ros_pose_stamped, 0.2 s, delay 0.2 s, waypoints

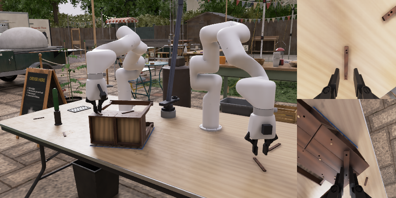R 569 -52 186, 0 -1 -100, 92 -39 0, 11. L 362 687 71, 0 0 -100, -61 79 0, 32. Camera 1466 958 544, -77 -59 -23, -60 80 -3
right_pose: {position: {x: 0.5686, y: -0.0524, z: 0.1859}, orientation: {x: 0.834, y: 0.551, z: -0.001, w: 0.003}}
right_gripper: {position: 0.0111}
left_pose: {position: {x: 0.3620, y: 0.6866, z: 0.0707}, orientation: {x: 0.322, y: -0.947, z: 0.001, w: 0.000}}
left_gripper: {position: 0.0323}

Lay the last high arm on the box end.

right_pose: {position: {x: 0.5671, y: -0.0536, z: 0.1819}, orientation: {x: 0.834, y: 0.552, z: 0.002, w: -0.004}}
right_gripper: {position: 0.0001}
left_pose: {position: {x: 0.3620, y: 0.6866, z: 0.0713}, orientation: {x: 0.322, y: -0.947, z: 0.001, w: 0.000}}
